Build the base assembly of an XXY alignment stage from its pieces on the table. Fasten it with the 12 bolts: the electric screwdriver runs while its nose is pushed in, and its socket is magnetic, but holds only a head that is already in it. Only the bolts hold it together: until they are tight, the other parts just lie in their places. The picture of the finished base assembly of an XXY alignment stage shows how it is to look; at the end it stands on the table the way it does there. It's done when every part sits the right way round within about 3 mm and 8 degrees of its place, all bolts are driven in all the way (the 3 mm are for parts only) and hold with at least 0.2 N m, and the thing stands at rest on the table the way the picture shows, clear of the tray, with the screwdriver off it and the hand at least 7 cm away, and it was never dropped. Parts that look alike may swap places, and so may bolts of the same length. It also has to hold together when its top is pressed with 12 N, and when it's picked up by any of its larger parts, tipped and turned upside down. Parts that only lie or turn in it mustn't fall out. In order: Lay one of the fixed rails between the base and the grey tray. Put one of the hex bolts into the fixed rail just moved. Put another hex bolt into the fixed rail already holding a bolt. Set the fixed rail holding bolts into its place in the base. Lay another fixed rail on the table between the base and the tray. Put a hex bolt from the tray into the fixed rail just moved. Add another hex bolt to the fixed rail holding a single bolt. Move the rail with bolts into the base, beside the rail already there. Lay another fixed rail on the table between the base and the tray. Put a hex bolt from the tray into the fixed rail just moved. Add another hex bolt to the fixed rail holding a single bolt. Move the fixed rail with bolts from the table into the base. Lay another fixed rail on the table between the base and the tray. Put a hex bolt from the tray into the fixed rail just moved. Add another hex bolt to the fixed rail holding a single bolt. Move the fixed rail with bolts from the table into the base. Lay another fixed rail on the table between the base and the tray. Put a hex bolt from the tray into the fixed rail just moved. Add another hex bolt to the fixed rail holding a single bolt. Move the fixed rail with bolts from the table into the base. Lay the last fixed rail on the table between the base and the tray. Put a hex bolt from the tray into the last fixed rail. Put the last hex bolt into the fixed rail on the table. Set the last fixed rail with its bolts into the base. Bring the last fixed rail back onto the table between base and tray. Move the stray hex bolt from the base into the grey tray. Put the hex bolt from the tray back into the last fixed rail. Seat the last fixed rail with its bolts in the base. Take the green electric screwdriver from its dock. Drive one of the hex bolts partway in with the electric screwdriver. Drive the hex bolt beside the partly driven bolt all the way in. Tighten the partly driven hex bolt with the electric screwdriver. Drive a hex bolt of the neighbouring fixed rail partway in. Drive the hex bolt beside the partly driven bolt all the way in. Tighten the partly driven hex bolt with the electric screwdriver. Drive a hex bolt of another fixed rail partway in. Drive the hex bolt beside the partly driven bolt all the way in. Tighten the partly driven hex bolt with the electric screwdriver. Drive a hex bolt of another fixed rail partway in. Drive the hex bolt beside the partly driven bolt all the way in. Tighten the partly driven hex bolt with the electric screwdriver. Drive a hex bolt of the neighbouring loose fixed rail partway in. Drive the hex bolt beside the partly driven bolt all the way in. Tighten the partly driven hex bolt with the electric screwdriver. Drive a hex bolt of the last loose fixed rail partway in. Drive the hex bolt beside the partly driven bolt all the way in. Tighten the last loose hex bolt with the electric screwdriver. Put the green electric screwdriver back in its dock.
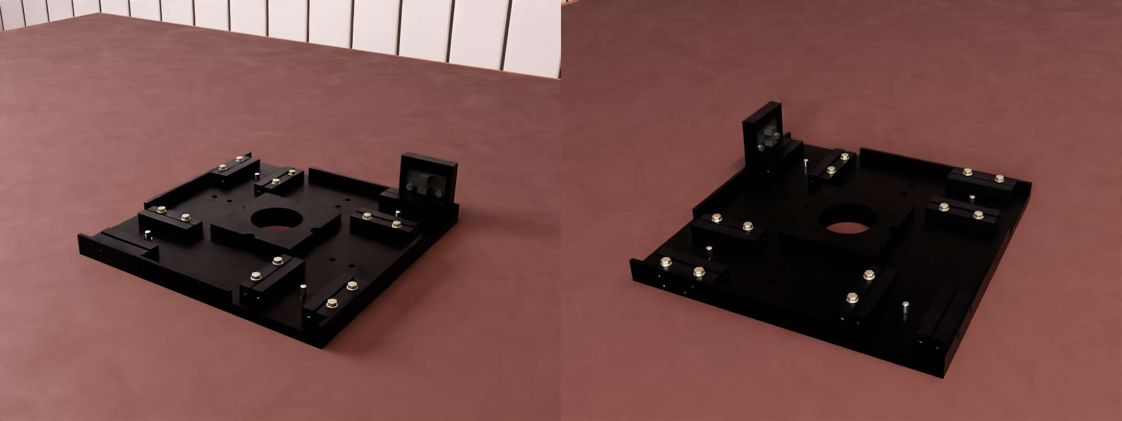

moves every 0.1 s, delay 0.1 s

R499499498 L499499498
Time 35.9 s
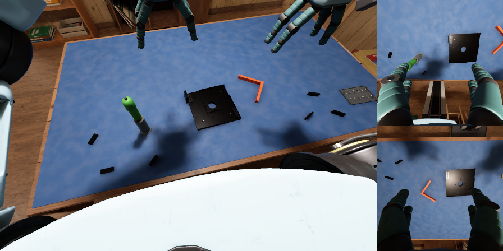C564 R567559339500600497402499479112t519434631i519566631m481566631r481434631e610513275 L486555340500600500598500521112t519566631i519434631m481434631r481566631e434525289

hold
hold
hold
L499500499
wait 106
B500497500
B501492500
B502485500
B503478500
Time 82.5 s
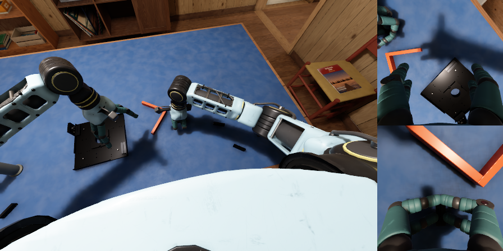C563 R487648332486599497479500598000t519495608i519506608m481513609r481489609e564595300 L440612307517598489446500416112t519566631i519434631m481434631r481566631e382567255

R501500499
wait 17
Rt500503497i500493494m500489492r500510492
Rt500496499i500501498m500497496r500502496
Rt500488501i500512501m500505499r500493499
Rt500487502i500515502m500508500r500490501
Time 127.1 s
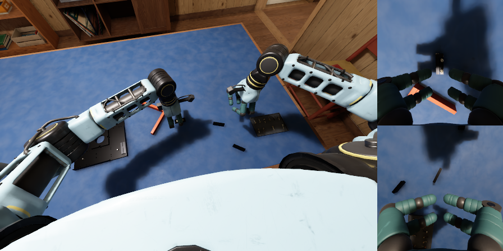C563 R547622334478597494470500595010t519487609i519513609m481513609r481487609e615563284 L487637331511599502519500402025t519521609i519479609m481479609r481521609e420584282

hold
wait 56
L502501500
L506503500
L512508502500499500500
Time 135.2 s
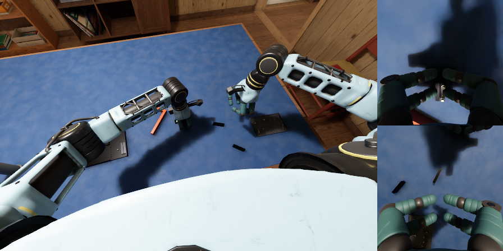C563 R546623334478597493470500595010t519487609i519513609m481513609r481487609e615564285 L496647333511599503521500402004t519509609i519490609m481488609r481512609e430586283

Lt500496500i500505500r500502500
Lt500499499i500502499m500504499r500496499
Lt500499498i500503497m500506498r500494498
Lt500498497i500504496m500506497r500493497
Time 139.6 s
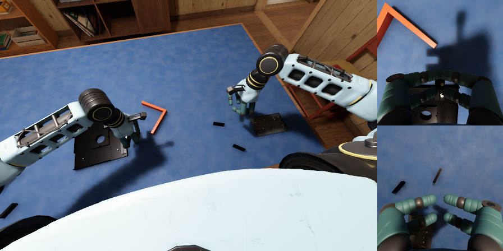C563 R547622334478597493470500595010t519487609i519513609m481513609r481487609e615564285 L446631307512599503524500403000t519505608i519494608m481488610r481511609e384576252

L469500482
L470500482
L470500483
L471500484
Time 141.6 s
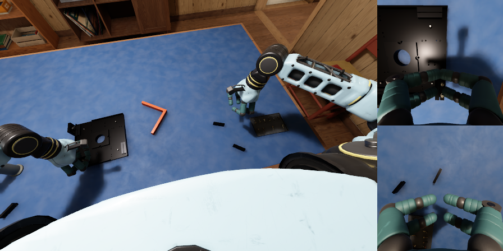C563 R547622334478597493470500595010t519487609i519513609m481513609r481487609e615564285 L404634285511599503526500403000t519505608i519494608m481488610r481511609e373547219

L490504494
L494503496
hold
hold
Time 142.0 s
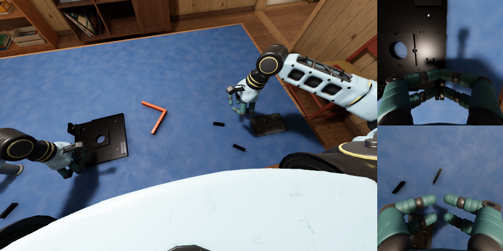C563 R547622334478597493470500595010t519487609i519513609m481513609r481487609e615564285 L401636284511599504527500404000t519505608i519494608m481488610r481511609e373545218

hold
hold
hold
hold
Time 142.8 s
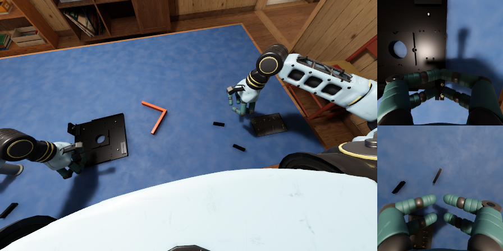C563 R547622334478597493470500595010t519487609i519513609m481513609r481487609e615564285 L401636284511599503527500404000t519505608i519494608m481488610r481511609e373545218

hold
hold
hold
hold
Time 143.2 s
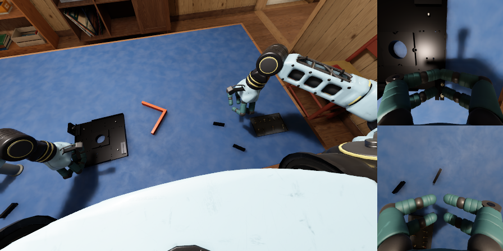C563 R547622334478597493470500595010t519487609i519513609m481513609r481487609e615564285 L401636284511599503527500404000t519505608i519494608m481488610r481511609e373545218

L500500499t500496497i500507495m500511492r500489493
L500502499t500497498i500506496m500510493r500491494
L500505500i500505496m500509494r500492494
L500509500499501500500t500498499i500504497m500508495r500493495
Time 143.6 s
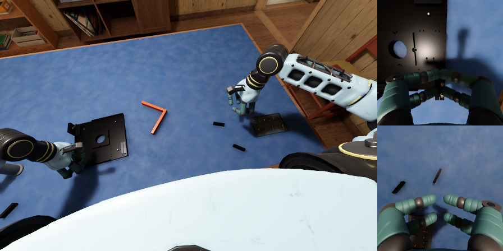C563 R547622334478597493470500595010t519487609i519513609m481513609r481487609e615564285 L401636284511599503527500404000t519505608i519494608m481488610r481511610e373546218

L500512500m500507495
L500513500i500504498r500494496
L500513501i500503498m500507496
L501510501t500498499m500506496
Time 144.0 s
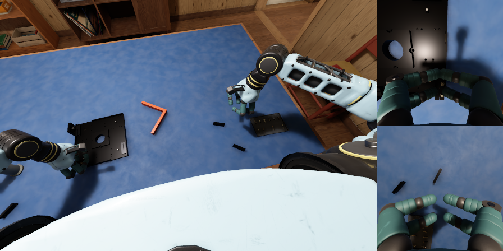C563 R547622334478597493470500595010t519487609i519513609m481513609r481487609e615564285 L401640284511599502526499403000t519506608i519494609m481488610r481511610e373549219

R501500499 L501508500
L501506499
L500505499
L500505499r500495497
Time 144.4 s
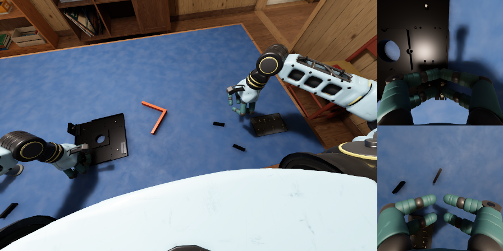C563 R547622334478597493470500595010t519487609i519513609m481513609r481487609e615564285 L401643285511599502526499403000t519506609i519494609m481488610r481511610e373550220

L500504499
L500503498
L500502498
hold
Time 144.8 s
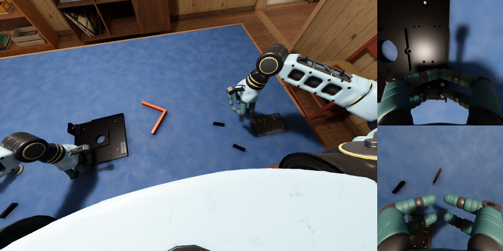C563 R547622334478597493470500595010t519487609i519513609m481513609r481487609e615564285 L401644284511599502526499403000t519506609i519494609m481488610r481511610e373551221

L500501498
Li500503498
hold
hold
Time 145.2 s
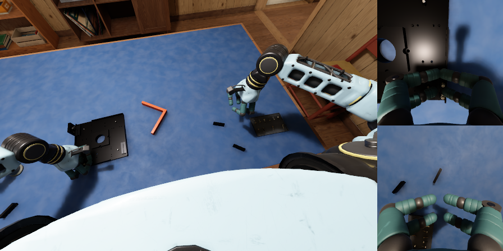C563 R547622334478597493470500595010t519487609i519513609m481513609r481487609e615564285 L401644284511599502526499403000t519506609i519494609m481488610r481511610e373551220

hold
hold
hold
Lt500499499i500502498m500505497
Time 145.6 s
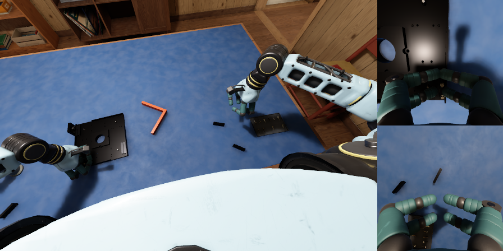C563 R547622334478597493470500595010t519487609i519513609m481513609r481487609e615564285 L401644284511599502526499403000t519506609i519494609m481488610r481511610e373551220

Lt500503500i500498499m500502498r500498498
Lt500510501i500491501m500497499r500504499
Lt500512501i500488501m500494499r500506499
Li500490501m500493500r500507500
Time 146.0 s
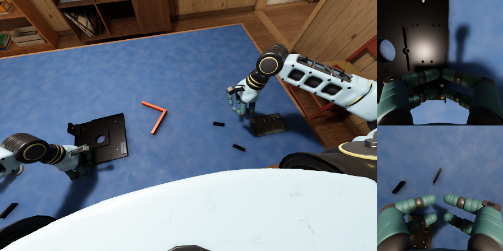C563 R547622334478597493470500595010t519487609i519513609m481513609r481487609e615564285 L401644284511599502526499403009t519513609i519488609m481486609r481514609e373551220

Lt500505500m500495500r500504500
Lm500498500
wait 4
L501499500
hold
L501498499
L501497499
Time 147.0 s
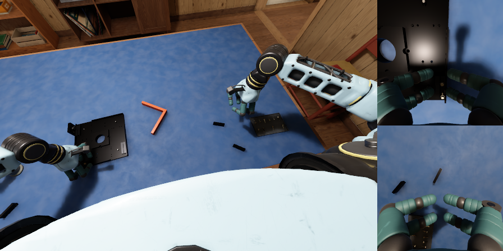C563 R547622334478597493470500595010t519487609i519513609m481513609r481487609e615564285 L401644284511599502526499403020t519518609i519482609m481482609r481518609e373551221

L501495499
L501492499t500503500i500497500m500497500r500503500
L501487499
L500482499r500503500
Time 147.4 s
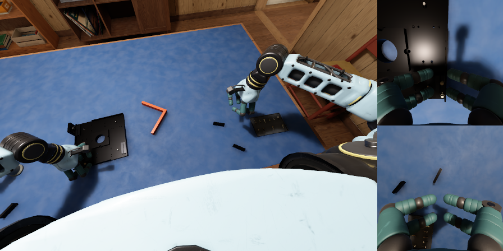C563 R547622334478597493470500595010t519487609i519513609m481513609r481487609e615564285 L401643284511599502526500403023t519520609i519481609m481481609r481519609e373549220

L500477499
L500476499
L500478500
L500484500
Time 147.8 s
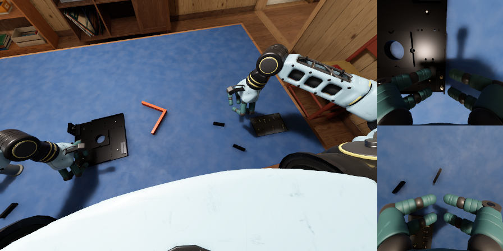C563 R547622334478597493470500595010t519487609i519513609m481513609r481487609e615564285 L401636284511599503526500403026t519521609i519479609m481479609r481521609e373546218

L500490500
hold
hold
hold
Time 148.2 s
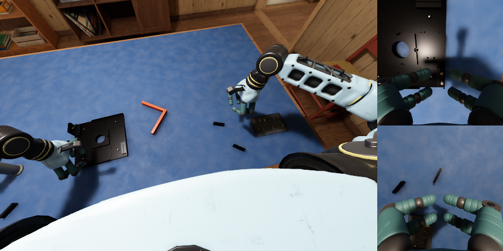C563 R547622334478597493470500595010t519487609i519513609m481513609r481487609e615564285 L401633284511599502526500403026t519521609i519479609m481479609r481521609e373545217

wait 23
Rt500496500i500504500m500503500r500497500
R500502501500502500500t500492500i500508500m500508500r500492500 L504498501501501500500
R501506504500505499500 L508496504501502500500
R501514511501511498500 L516491509501505499500
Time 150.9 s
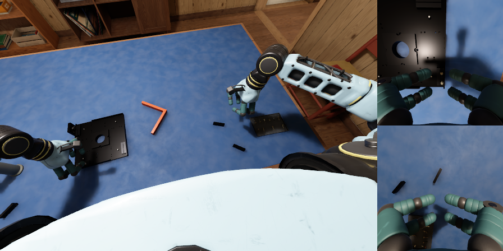C563 R547623334478597493471500596020t519482609i519518609m481518609r481483609e615564285 L401633285511599503526500403026t519521609i519479609m481479609r481521609e373545218

R501522517501518497500 L525485515501507498500
R501531523501524496500 L535479521500510497500
R502538527501528495500 L543474527501512497500
R502539526501528495500 L548472530500514497500
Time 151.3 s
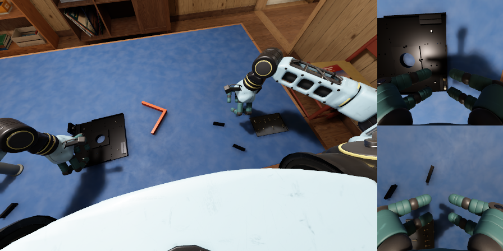C563 R548630340480598498489500599026t519479609i519521609m481521609r481479609e612569287 L409628289513599502518500402026t519521609i519479609m481479609r481521609e373550222

R501537522501525495500 L550470532501515497500
R501529516501518496500 L550470532500515497500e507532549
R501521510501512497500 L550470531500515497500
R502513505 L547471529500514497500
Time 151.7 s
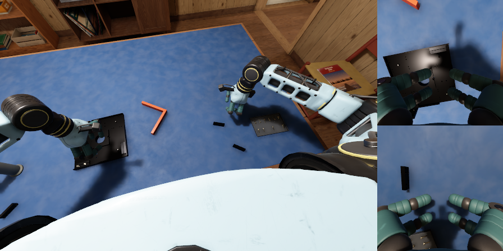C563 R548640347485599502514500599026t519479609i519521609m481521609r481479609e607575289 L424619299517599500503500400026t519521609i519479609m481479609r481521609e375561236

L542474525500513497500
L534479519501510497500
L525484513501507498500
L515490508
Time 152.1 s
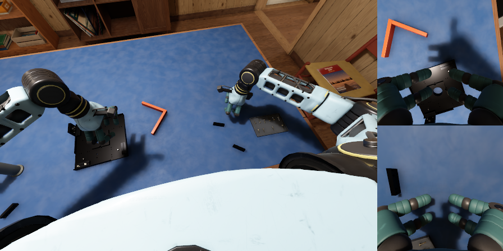C563 R549644348486599503518500598026t519479609i519521609m481521609r481479609e606576289 L437612306519598498489500401026t519521609i519479609m481479609r481521609e379566249

L508495504500502499500
L503498501
hold
hold
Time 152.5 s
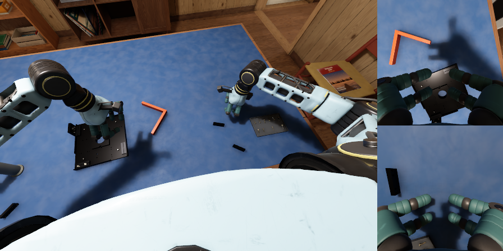C563 R549644348486599503518500598026t519479609i519521609m481521609r481479609e606576289 L440610308520598497487500401026t519521609i519479609m481479609r481521609e380567251

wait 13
Rt500504500i500496500m500496500r500504500
R497499496t500502499i500497498m500496498r500503498
R494498493500501500500t500505497i500491495m500491495r500509495
R487497486t500508495i500487492m500487492r500513492
